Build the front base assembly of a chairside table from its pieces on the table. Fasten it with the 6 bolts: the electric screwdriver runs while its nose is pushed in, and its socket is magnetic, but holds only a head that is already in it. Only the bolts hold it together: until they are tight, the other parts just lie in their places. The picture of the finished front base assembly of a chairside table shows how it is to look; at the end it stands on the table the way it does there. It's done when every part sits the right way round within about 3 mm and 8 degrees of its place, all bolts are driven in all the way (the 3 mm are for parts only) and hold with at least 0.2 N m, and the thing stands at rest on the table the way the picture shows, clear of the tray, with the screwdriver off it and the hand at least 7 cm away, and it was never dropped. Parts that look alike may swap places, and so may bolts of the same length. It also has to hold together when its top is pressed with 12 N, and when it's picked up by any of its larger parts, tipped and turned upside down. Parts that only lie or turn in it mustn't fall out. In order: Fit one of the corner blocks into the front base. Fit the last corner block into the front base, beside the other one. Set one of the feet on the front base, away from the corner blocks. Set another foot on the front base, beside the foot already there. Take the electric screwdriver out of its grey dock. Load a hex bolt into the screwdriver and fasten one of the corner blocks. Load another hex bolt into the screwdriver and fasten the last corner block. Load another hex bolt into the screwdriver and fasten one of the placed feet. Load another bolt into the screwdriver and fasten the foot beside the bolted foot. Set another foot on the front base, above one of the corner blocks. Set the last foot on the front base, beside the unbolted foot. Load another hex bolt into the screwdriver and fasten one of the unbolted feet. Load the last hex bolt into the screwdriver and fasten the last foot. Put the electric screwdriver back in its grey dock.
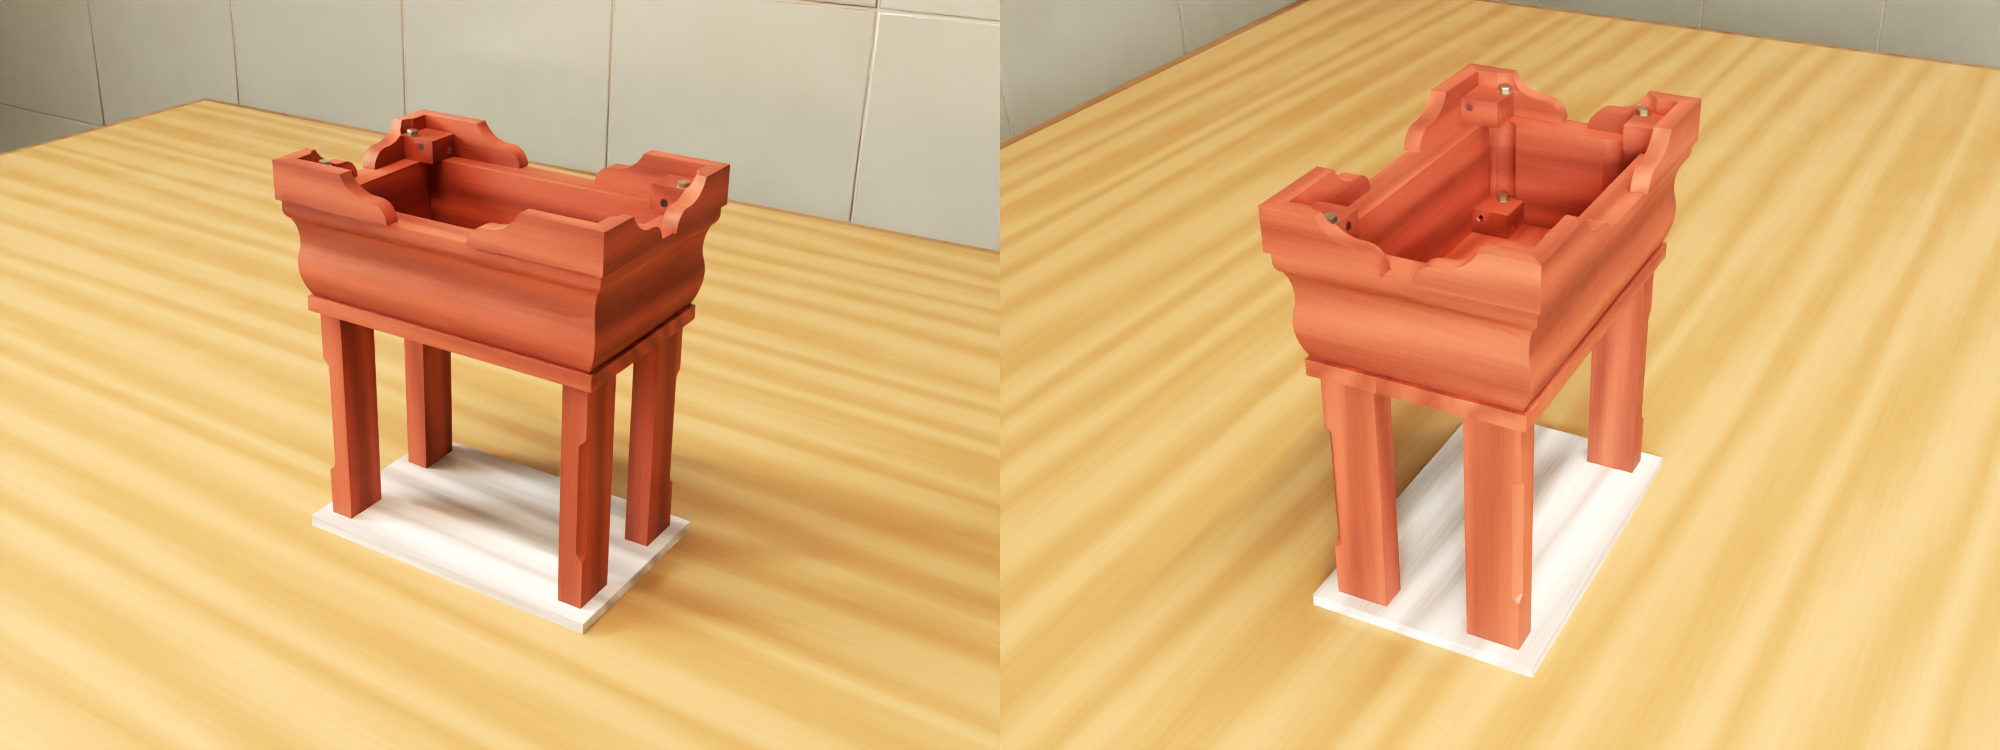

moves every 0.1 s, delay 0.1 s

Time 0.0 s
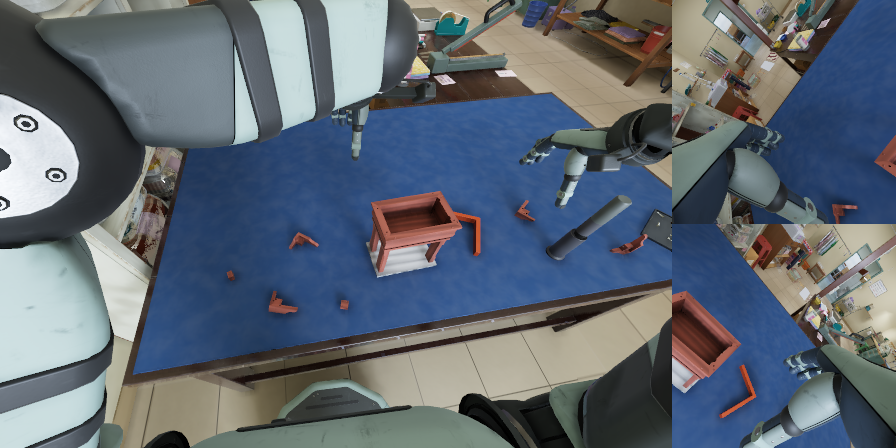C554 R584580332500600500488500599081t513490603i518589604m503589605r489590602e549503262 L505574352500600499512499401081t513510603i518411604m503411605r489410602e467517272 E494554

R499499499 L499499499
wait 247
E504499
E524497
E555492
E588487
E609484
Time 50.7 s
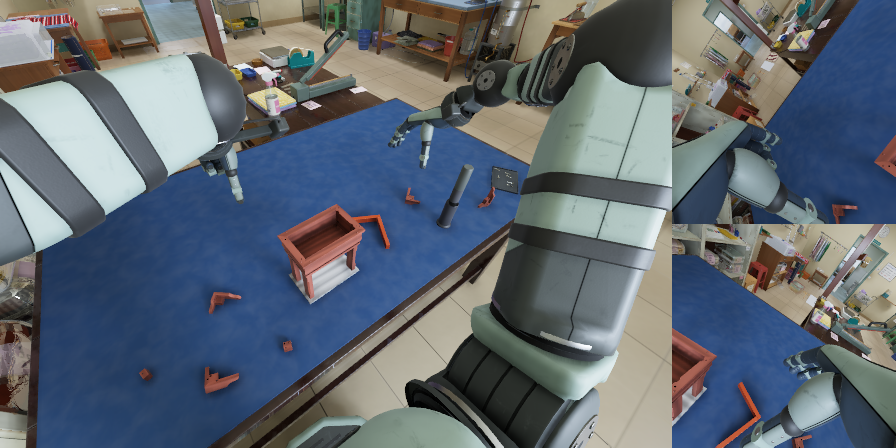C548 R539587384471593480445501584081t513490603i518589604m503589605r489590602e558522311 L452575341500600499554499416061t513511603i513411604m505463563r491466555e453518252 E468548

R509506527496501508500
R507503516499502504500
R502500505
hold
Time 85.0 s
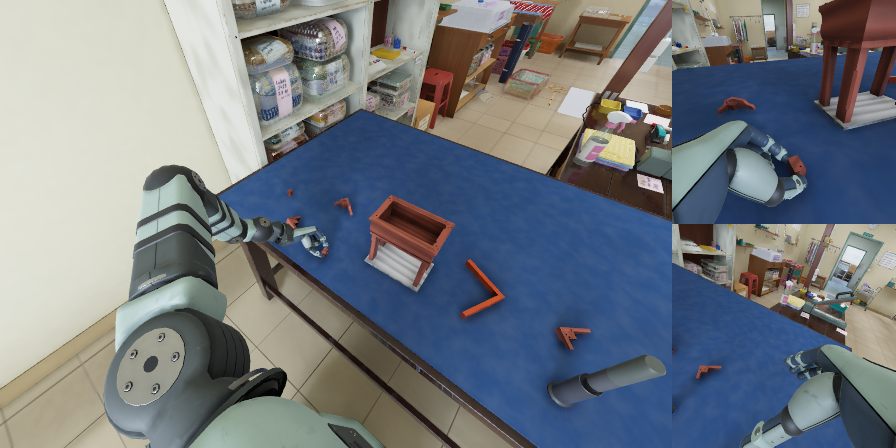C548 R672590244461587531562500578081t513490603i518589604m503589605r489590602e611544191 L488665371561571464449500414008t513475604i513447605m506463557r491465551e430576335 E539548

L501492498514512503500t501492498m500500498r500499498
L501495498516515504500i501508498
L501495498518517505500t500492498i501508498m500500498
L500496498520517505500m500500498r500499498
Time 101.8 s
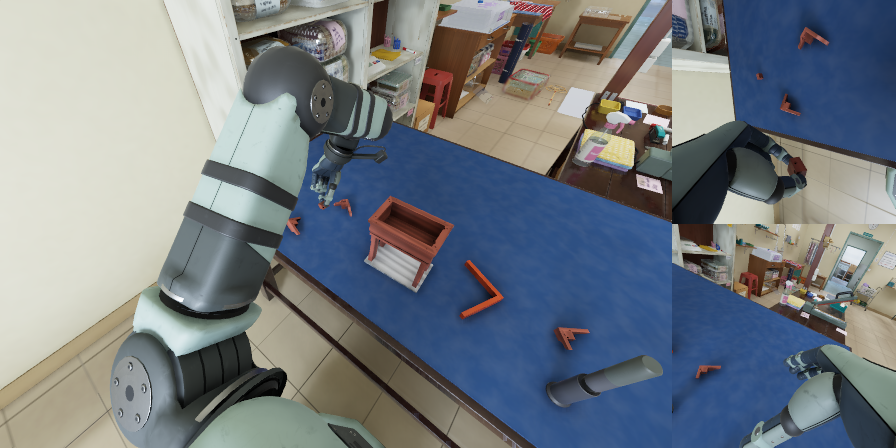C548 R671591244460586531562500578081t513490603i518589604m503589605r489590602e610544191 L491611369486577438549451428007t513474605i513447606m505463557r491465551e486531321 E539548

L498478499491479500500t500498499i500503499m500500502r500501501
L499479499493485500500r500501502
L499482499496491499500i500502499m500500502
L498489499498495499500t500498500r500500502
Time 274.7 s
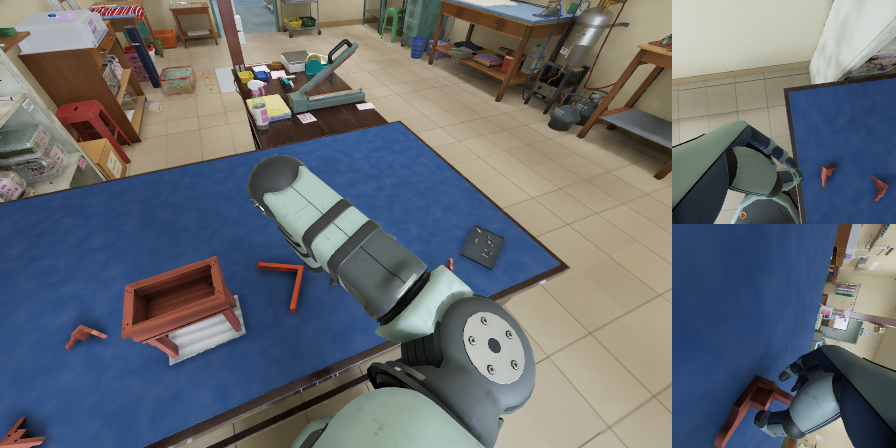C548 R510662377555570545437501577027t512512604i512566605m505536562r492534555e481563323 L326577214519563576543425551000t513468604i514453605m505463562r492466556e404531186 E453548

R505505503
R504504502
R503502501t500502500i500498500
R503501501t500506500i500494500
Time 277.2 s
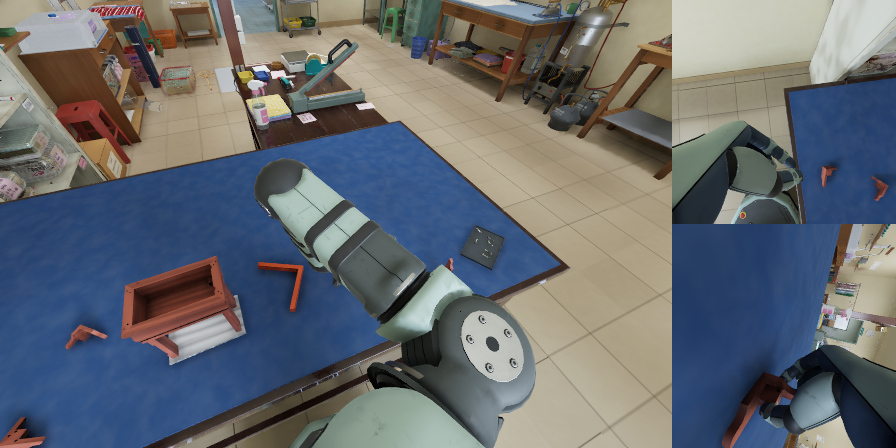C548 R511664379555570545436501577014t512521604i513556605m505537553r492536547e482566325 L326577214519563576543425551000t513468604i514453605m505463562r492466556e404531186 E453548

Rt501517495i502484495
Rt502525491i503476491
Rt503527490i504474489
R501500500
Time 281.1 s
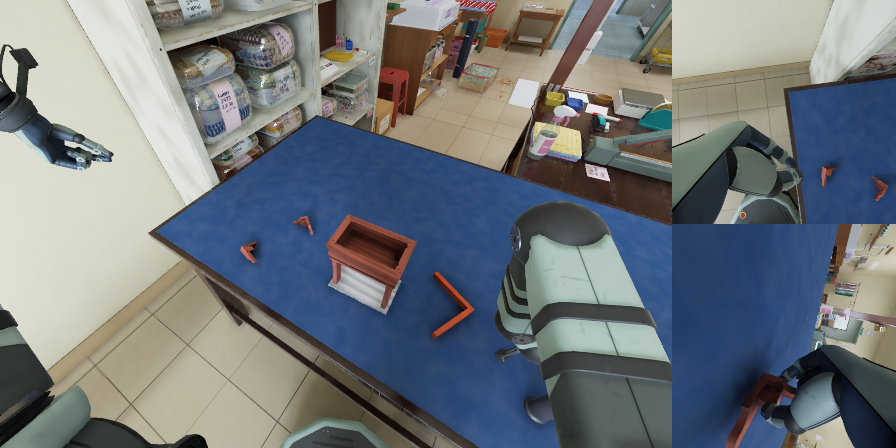C548 R626661309569570482525501597013t511521604i514556605m505537553r492536547e565562301 L384577362572563529566425495000t513468604i514453605m505463562r492466556e407531283 E507548

R483472503499499502500t503518495i502483494
R479468505498497504500t503517495i502484495
R474465508498496507500t503516495
R470465509497494510500t503516496i502485496
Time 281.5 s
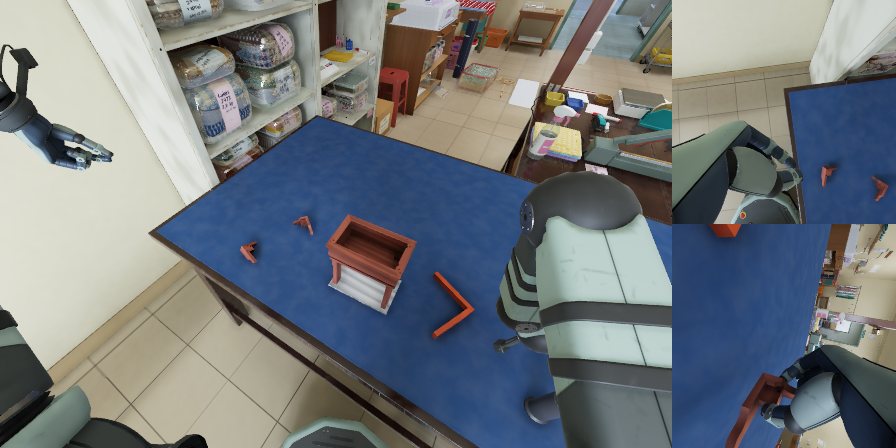C548 R619649311567572482523503597013t511521604i513555605m505537553r492536547e560548297 L384577362572563529566425495000t513468604i514453605m505463562r492466556e407531283 E507548

R467466509495493511500t502515496
R465468509494492513500t502514496i502486495
R463471511494491514500t502512497i501487496
R463473512494490515500t502511498i501489497
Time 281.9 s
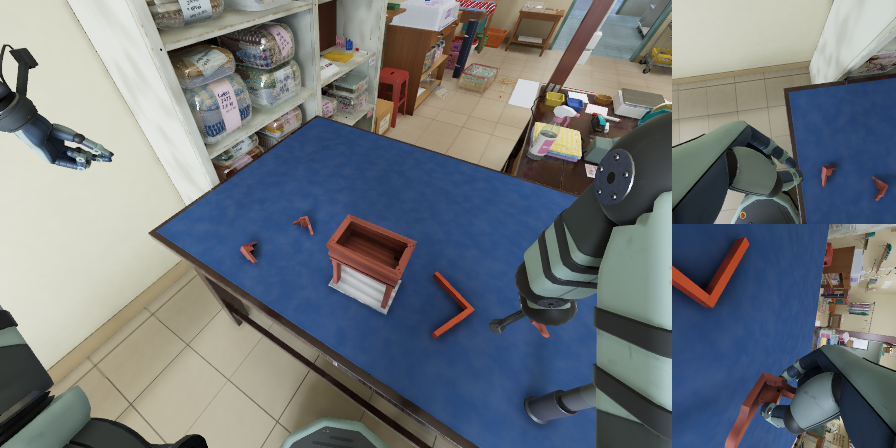C548 R604635315556581483512512599013t511522604i514556605m505537553r492536547e558526283 L385577362572563529566425495000t513468604i514453605m505463562r492466556e407531283 E507548

R463475512494490516500t502513497i501488496
R463476512494490517500i501487496
R462477513493490517500
R462478514493489517500i502488497
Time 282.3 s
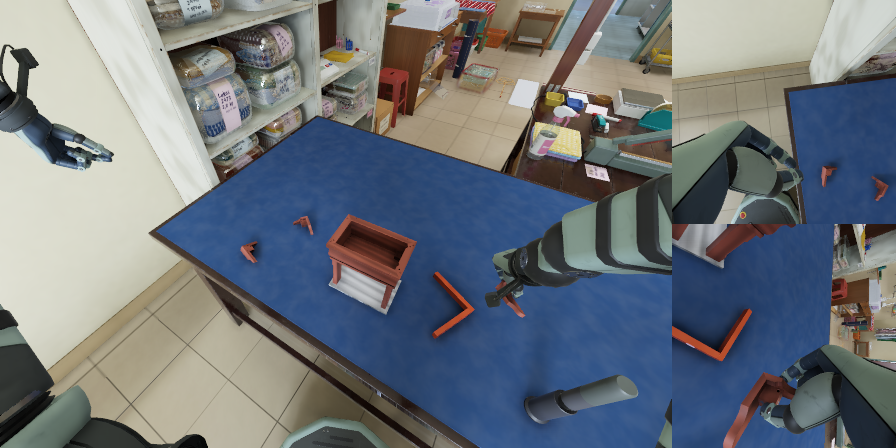C548 R586624320539590482492522597013t512521604i513556605m505537553r492536547e561514269 L385577362572563529566425495000t513468604i514453605m505463562r492466556e407531283 E507548

R461479514493489518500t501513497
R461481513493489518500t501512497
R461484512493488518500i501488497
R460487512492488519500t501511497i501489497
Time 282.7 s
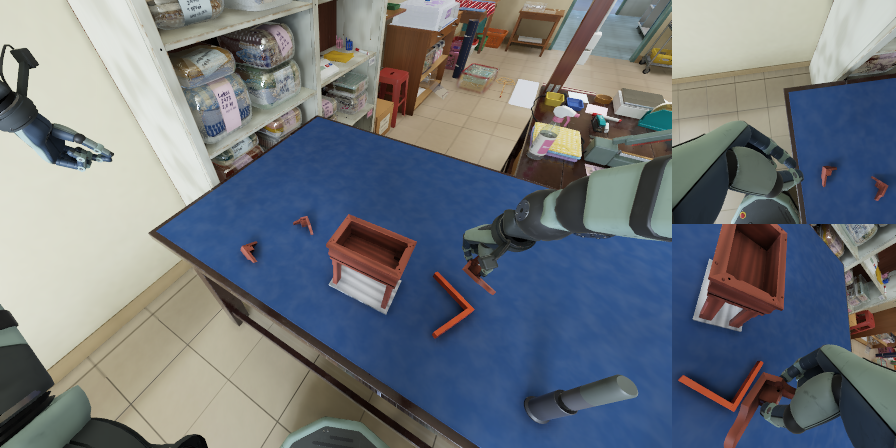C548 R568614326518596477469528591013t512521604i513556605m505537553r492536547e566512264 L385577362572563529566425495000t513468604i514453605m505463562r492466556e407531283 E507548

R459488513492488519500t501510497
R458489514493488519500t501509498i501490497
R458491515493488519500
R457493515492488519500t501512497i502488497
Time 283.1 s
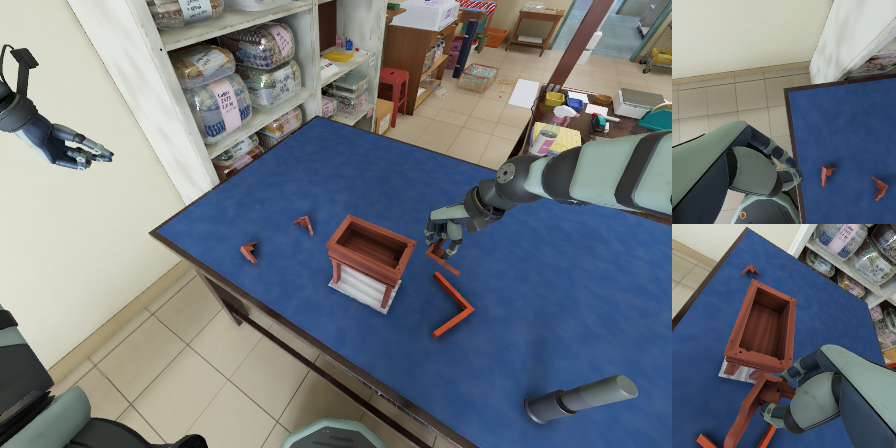C548 R548609332497594466445526579013t511521604i513556605m505537553r492536547e573517270 L385577362572563529566425495000t513468604i514453605m505463562r492466556e407531283 E507548

R456495515492489518500t501514496i502487496
R456498515493489518500t501515496
R455501514494489518500
R455504514494490517500
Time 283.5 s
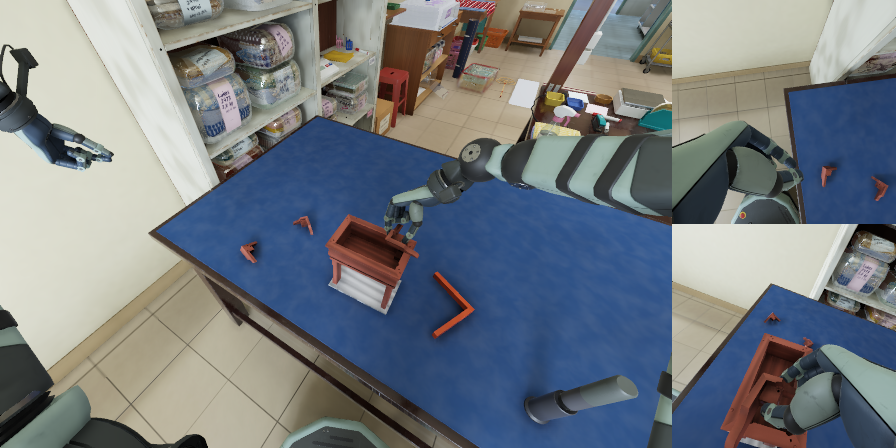C548 R528607339479586453425517564013t511521604i513556605m505537553r492536547e577532283 L385577362572563529566425495000t513468604i514453605m505463562r492466556e407531283 E507548

R456508513494490516500t502514496
R458513512494492514500
R464518509496494511500
R472519506498496507500t502513497
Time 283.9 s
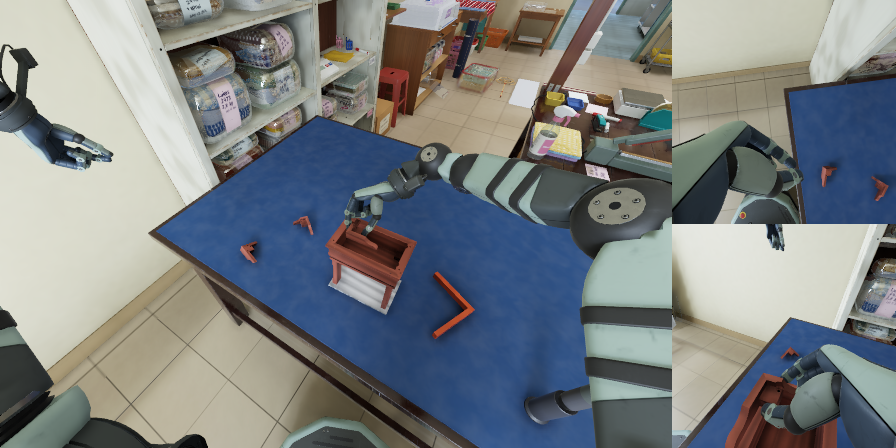C548 R507610344468574441414504551013t511522604i513556605m505537553r492536547e572554297 L385577362572563529566425495000t513468604i514453605m505463562r492466556e407530282 E507548

R482517504
R490512502500500501500
R496506499
Ri502488497
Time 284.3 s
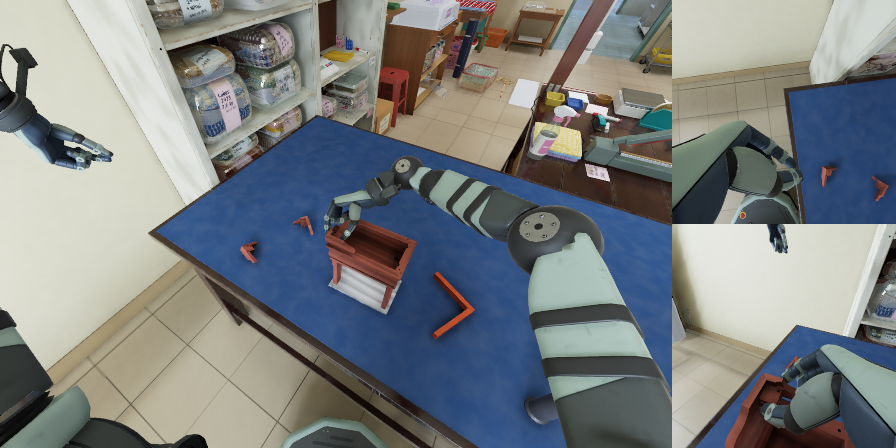C548 R498617347466571438412500548013t511521604i513555605m505537553r492536547e565566301 L385577362572563529566425495000t513468604i514453605m505463562r492466556e408530282 E507548

Rt502513497
hold
Rt502511497
Ri501489497
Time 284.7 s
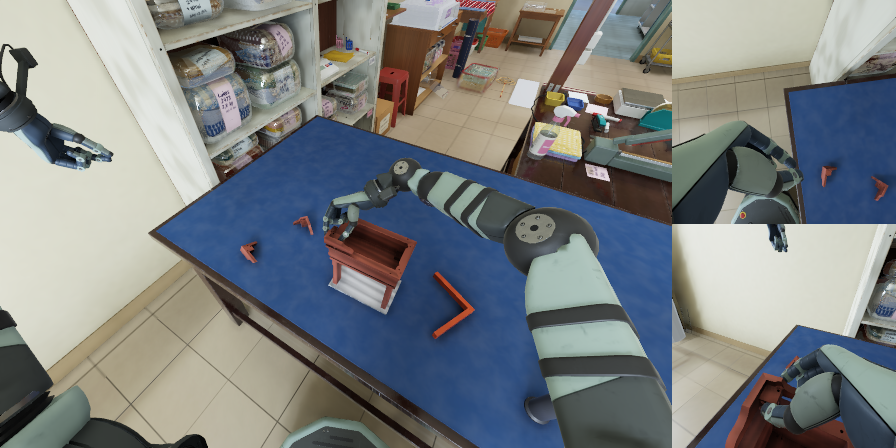C548 R498618347466571438412500548013t511522604i513556605m505537553r492536547e565567301 L385577362572563529566425495000t513468604i514453605m505463562r492466556e407530282 E507548

Rt501510498i501490497
Rt501509498
Rt501510498
hold
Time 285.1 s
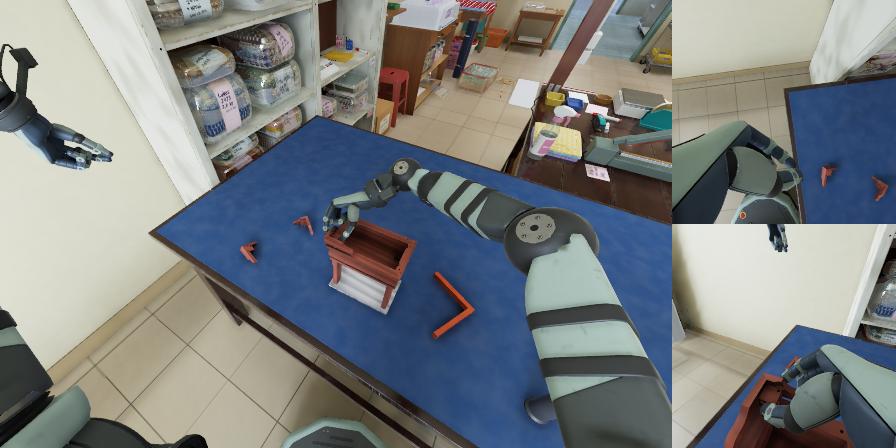C548 R498618347466571438412500548013t511521604i513556605m505537553r492536547e565566301 L385577362572563529566425495000t513468604i514453605m505463562r492466556e408530282 E507548

Rt501512497i502489497
hold
hold
hold
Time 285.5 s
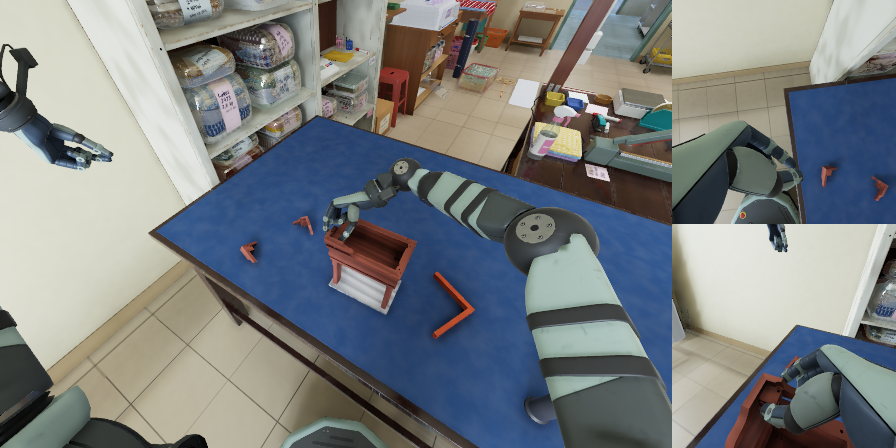C548 R498618347466571438412500548013t511521604i513556605m505537553r492536547e565566301 L385577362572563529566425495000t513468604i514453605m505463562r492466556e408530282 E507548

Rt502513497i501488497
hold
hold
Rt502511497
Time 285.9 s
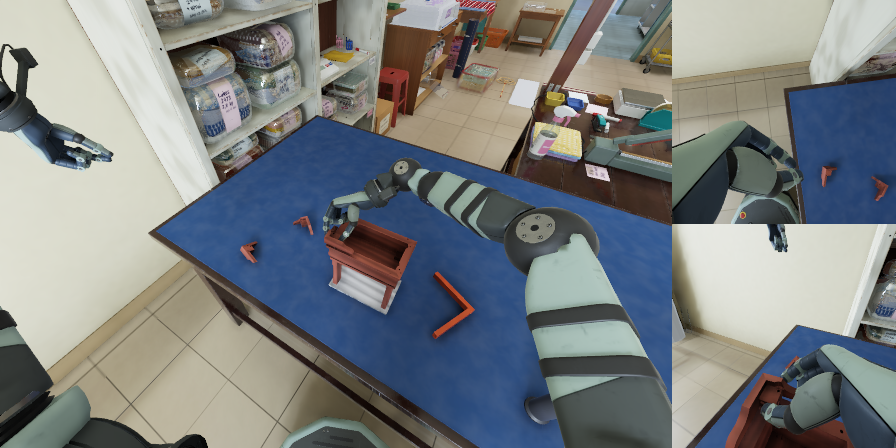C548 R498618347466571438412500548013t511522604i513556605m505537553r492536547e565566301 L385577362572563529566425495000t513468604i514453605m505463562r492466556e408530282 E507548

Rt502510498i502490497
Rt502509498i502491497
Rt501508498i501492498
Rt501509498
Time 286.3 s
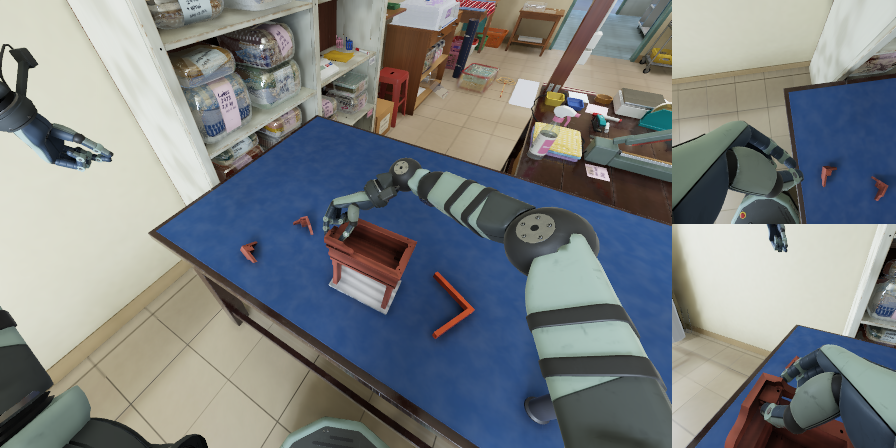C548 R498618347466571438412500548013t511521604i513556605m505537553r492536547e565566301 L385577362572563529566425495000t513468604i514453605m505463562r492466556e408530282 E507548

Rt501513496i501487496
hold
Rt501514497i502486496
Rt502515496i503485495
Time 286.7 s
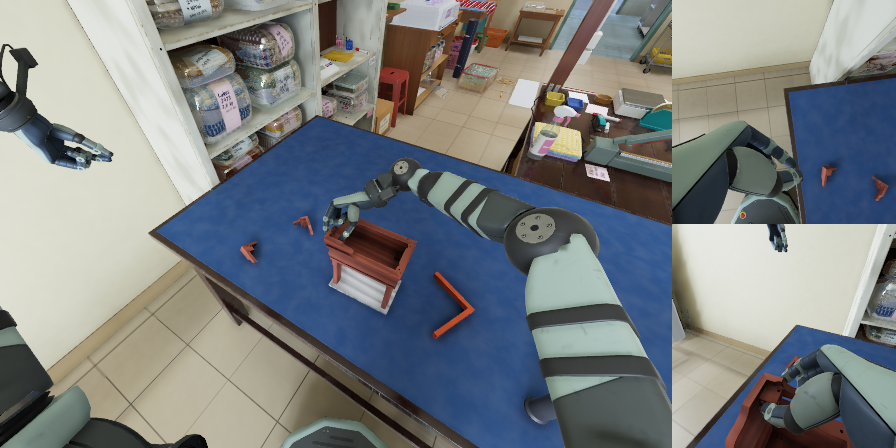C548 R498618347466571438412500548013t511522604i513556605m505537553r492536547e565566301 L385577362572563529566425495000t513468604i514453605m505463562r492466556e408530282 E507548

Rt502516496i503484495
Rt502515496
Ri501485496
hold
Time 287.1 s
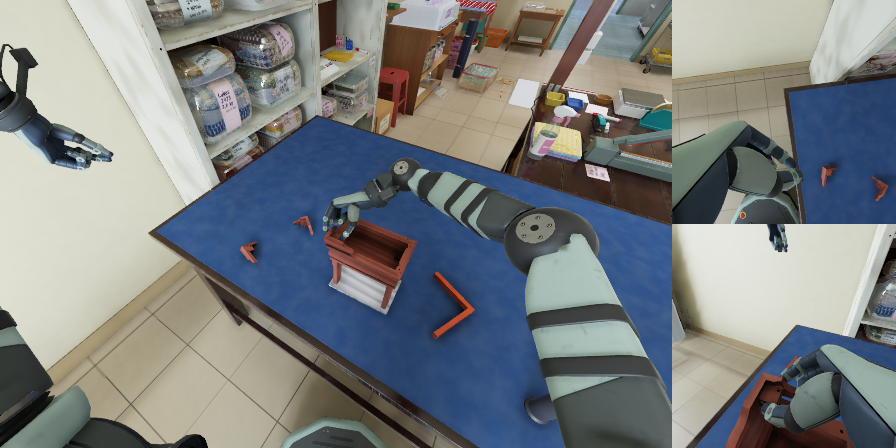C548 R498618347466571438412500548012t511522604i514556605m505537553r492536547e565566301 L385577362572563529566425495000t513468604i514453605m505463562r492466556e408530282 E507548

hold
Rt502513497i502487496
Rt502511498i502488497
Rt502509498i502491497
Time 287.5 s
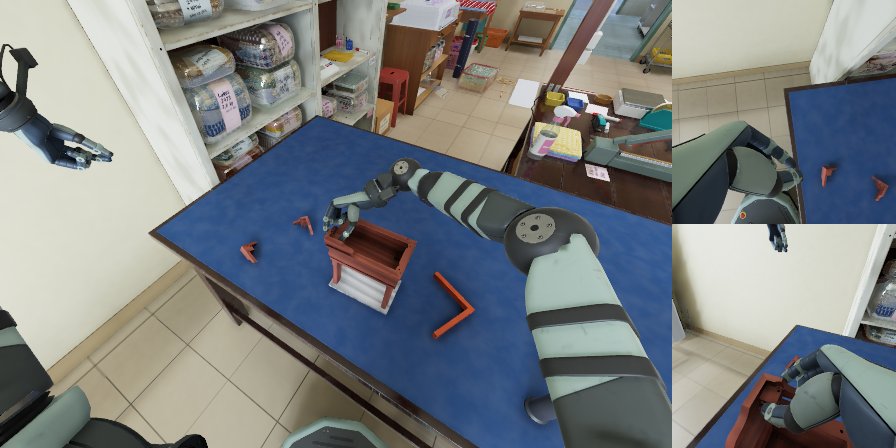C548 R498618347466571438412500548013t511522604i512556605m505537553r492536547e565566301 L385577362572563529566425495000t513468604i514453605m505463562r492466556e408530282 E507548

Rt501508498i501493498
Rt501506499i501494499m500500501
Rt501508498i501492498r500500501
Rt501511497i501489497
